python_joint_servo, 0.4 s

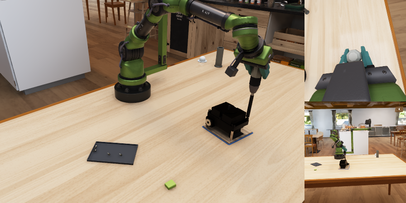R joints 8 41 9 60 -111 -102 112, 523 116 243, -4 67 -74, 100 6 0, 35. Camera 875 -647 553, -66 58 -48, 66 75 0
arm.servo_j([0.144, 0.712, 0.158, 1.045, -1.945, -1.781, 1.959])
arm.gripper.move(0.035)

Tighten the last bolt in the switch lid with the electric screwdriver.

arm.servo_j([0.141, 0.713, 0.152, 1.059, -1.953, -1.768, 1.944])
arm.gripper.move(0.000)
